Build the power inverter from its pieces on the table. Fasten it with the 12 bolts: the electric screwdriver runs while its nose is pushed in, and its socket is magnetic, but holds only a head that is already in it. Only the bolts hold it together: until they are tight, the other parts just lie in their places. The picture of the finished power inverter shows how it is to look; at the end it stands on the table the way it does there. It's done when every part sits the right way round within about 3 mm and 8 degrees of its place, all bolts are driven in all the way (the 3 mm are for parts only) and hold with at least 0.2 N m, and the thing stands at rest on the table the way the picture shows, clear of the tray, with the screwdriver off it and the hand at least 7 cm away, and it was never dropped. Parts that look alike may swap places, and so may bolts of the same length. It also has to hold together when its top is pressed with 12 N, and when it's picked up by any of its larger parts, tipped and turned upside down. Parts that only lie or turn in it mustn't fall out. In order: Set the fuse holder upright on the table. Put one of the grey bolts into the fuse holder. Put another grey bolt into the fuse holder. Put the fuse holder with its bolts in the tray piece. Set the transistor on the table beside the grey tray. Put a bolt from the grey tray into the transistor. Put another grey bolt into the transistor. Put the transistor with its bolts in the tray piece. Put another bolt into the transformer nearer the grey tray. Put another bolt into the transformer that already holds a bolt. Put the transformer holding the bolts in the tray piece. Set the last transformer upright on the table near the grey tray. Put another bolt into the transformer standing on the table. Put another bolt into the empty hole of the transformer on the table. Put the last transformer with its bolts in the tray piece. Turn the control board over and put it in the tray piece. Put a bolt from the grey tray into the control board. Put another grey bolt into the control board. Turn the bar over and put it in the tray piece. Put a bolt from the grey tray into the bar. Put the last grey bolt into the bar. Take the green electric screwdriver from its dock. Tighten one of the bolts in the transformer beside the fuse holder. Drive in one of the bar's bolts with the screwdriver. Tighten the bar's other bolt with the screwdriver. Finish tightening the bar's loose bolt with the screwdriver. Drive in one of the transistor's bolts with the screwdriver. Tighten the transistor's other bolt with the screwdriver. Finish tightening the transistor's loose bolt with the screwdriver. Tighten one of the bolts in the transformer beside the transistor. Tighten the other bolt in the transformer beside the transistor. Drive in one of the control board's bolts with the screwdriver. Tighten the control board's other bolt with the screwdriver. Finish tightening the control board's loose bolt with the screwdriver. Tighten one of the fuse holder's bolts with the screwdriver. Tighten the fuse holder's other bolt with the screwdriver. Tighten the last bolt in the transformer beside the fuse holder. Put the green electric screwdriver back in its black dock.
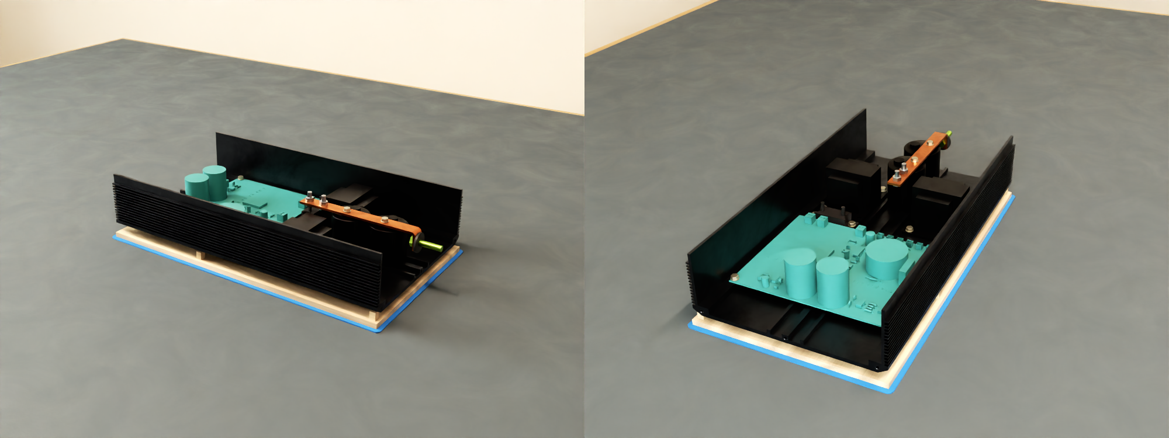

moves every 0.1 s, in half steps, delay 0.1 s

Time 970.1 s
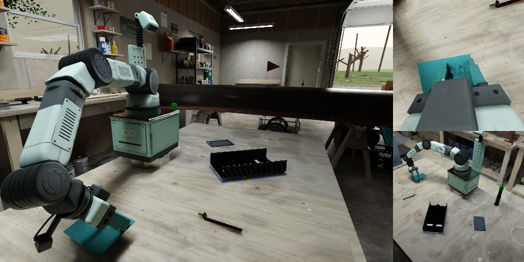C515 R457586365531576558585505448047e432493397

R504490498495508527500
R504498498491508531500
R504504498492508535500
R504504498490510537500
R504504496488512536500
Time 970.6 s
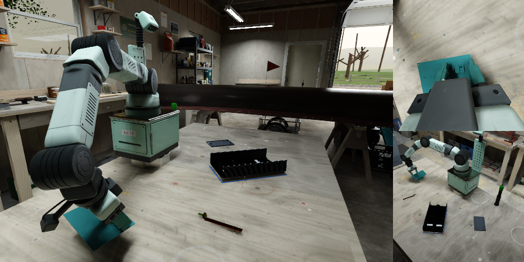C515 R458585365511586550576525440047e443484398

R504504496488512536500
R504504498488512536500
R504504498486512536500
R504504496486512536500
R504504498486512534500
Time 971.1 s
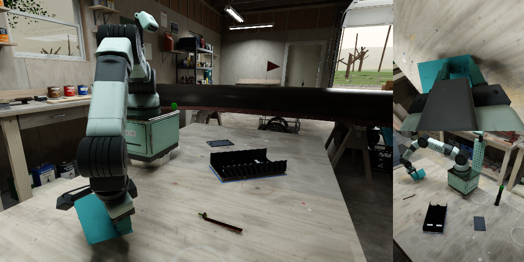C515 R459587364487591539557540428047e458478401

R504502498484512534500
R504500498482512534500
R502502496481512532500
R504504496481512532500
R504502496481512532500
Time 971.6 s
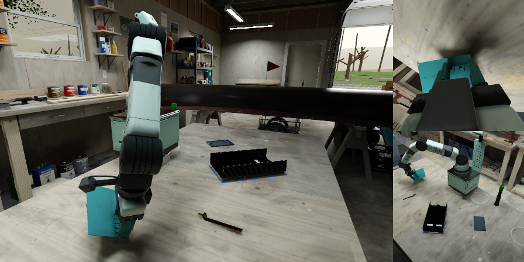C515 R459588363462589527535541415047e474478405

R504500498479510532500
R504502498479510530500
R506502497477510531500
R504500496477510531500
R504500496477510531500
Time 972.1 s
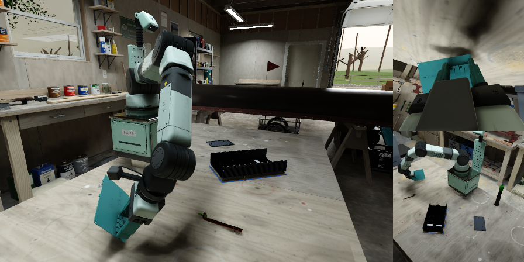C515 R460588362440579515515529406047e490484411

R506500495475510531500e560542530
R506500495475508529500
R506500497475506527500
R506504497477506525500
R504510500480506520500
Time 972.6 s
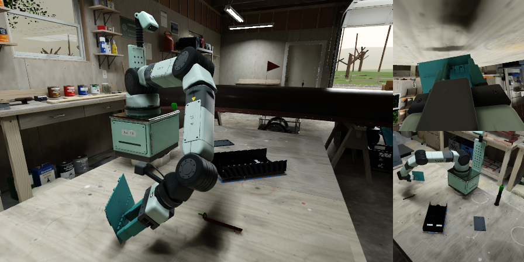C515 R462588361422562504502509400047e504496418

R502518500484504516500
R502520500489502511500
R500520500495500507500
R500514498498500502500
R500510500
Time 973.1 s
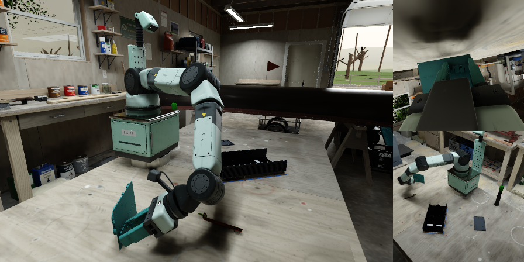C515 R462593361417555500499500400047e507505420

hold
hold
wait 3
R500502500
R500506500
R500508500
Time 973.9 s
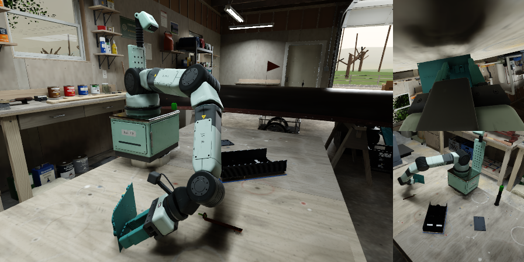C515 R462594361417555500499500400047e507506420

R502508500
R502506500
R500500500500500500500
hold
hold
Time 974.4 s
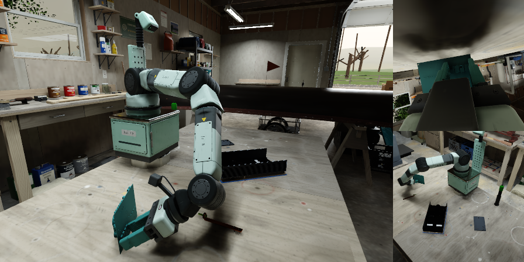C515 R462595361416555501499500400047e506507420

hold
hold
hold
R500500500500500500514
R500500500500500500511
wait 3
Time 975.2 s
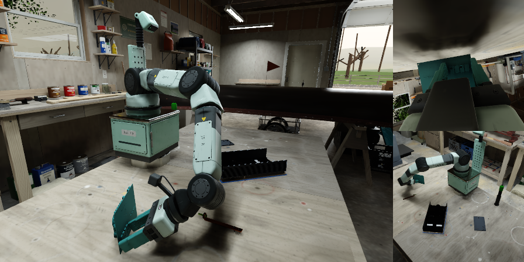C515 R462595361416555501499500400058e506507420

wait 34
R504498500
R508494501
R516484500500500498500
R522474502
R524460501499500494500
R523442504499500488500
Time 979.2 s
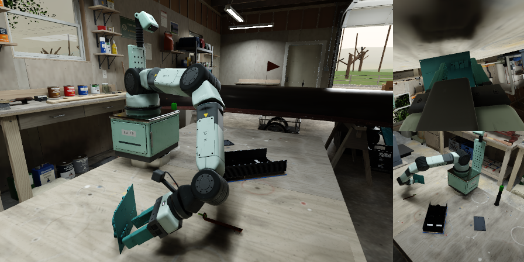C515 R466591361417556500499500400058e508501421

R513430505500500480500
R502422504501500474504
R489422505500500466500
R477428507501500458500
R473438509501502452497
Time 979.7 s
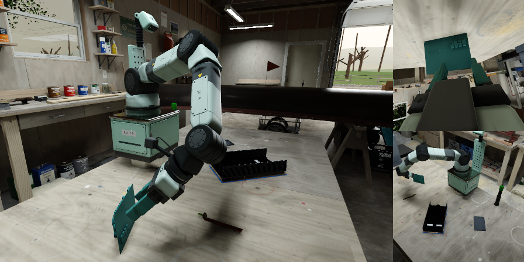C515 R467571362433574500500499400062e500470423

R471450509500502446500
R473468513502500445500
R473480513502500445500
R477492513500500446500
R475498511500502444500
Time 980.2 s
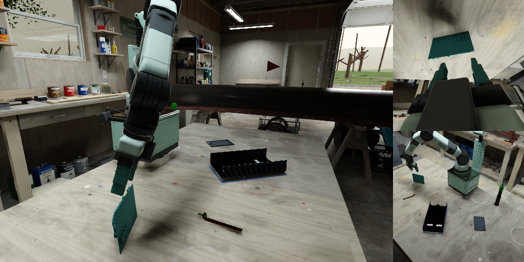C515 R459561365477597501499500400059e468445423

R475506511500500444500
R475514509500500444504
R475526509502500443500
R475540507502500443500
R475554507500500446500
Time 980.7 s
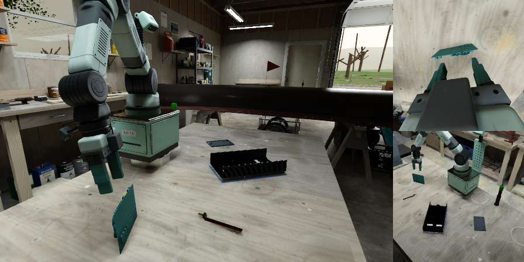C515 R453565368528596501500501400063e428447419

R477562507501500450500e365588480
R479570508499502456500
R483574510500502464500
R491570509501500474503
R501558506500500482500
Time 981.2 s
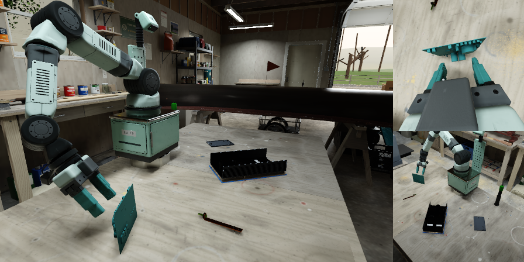C515 R447583370564577500499501400063e400472415

R506538503499500490500
R506520503500500496496
R504508502
hold
R502500500500500500505
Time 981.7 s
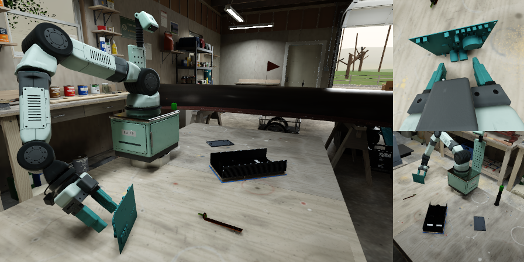C515 R448590371568573500500500400061e397479414

R500500500500500500514
R500500500
R500500500500500500496
hold
hold
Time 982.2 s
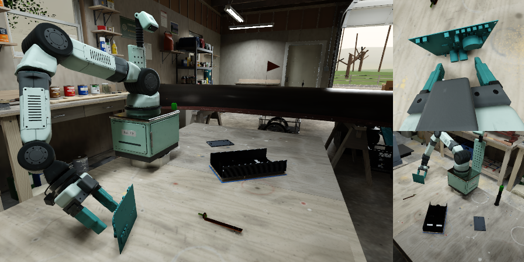C515 R448590371569573500500500400068e397479414

hold
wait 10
R504504500
R508510501
R516518500
R524522499
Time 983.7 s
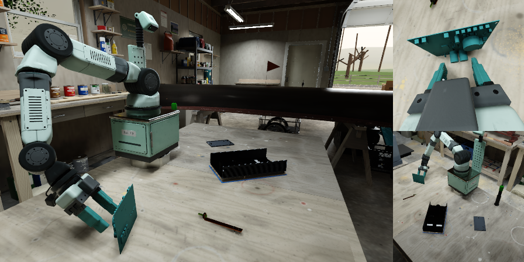C515 R449591371569573500500500400061e397480413

R526524499
R524526499
R518520498
R512510499
R506504499
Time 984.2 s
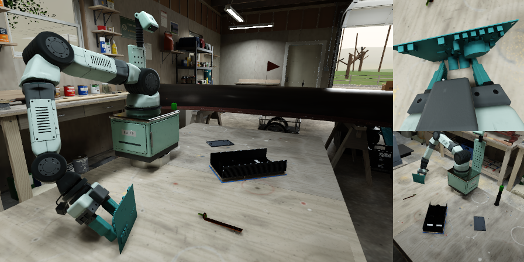C515 R455597371569573500500500400061e399485410

hold
hold
R498500500500500500460
R498500500500500500460
R500500500500500500460
R500500500500500500490
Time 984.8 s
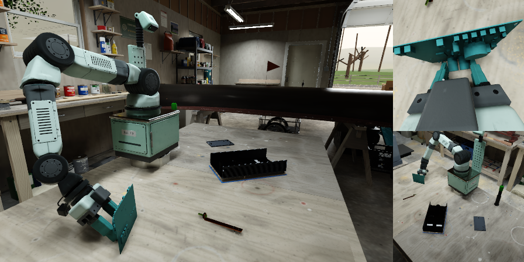C515 R456598371569573500500500400050e399485410

R500500500500500500490
R500500500500500500490
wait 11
R500496500
R500490500
R502478502
R504470504
R505464506
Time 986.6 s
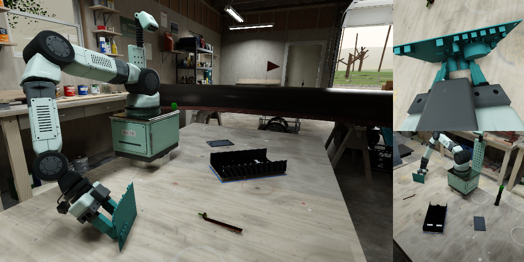C515 R456594371568573500500500400050e399482411

R507462505
R506470503
R506480503
R504490504
hold
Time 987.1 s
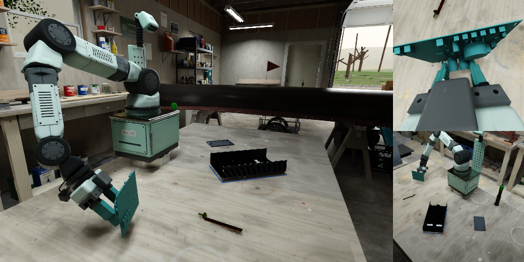C515 R458587372568573500500500400050e400475413

hold
hold
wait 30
R500496500
R500488500
R498478500e509478505
